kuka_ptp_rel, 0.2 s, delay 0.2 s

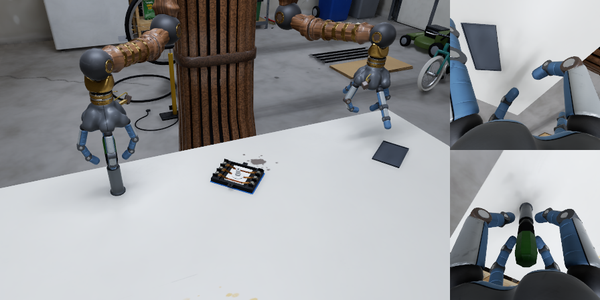R joints 31 3 8 95 -1 -95 -39, 463 -555 134, 2 -4 -100, 100 0 2, 65, tips 0 -42 179, 42 0 179, 0 42 178, -42 0 178. L joints 29 -4 -11 101 -1 -98 62, 491 369 127, 0 0 -100, -16 -99 0, 46, tips 0 33 163, 146 0 158, 0 -33 163, -146 0 157. Torso joints 627. Base. Camera 1401 -571 745, -77 32 -56, 38 93 1

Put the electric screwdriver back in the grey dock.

R: PTP_REL {A1 -0.11, A2 0.36, A3 0.07, A4 4.19, A5 -0.08, A6 -4.54, A7 -0.09}
R: GRIP(76.7)
R: SET_thumb({thumb_x 0.0, thumb_y -2.3, thumb_z 0.0})
R: SET_index({index_x 2.7, index_y 0.0, index_z 0.0})
R: SET_middle({middle_x 0.0, middle_y 1.3, middle_z 0.0})
R: SET_ring({ring_x -1.7, ring_y 0.0, ring_z 0.0})
L: GRIP(46.8)
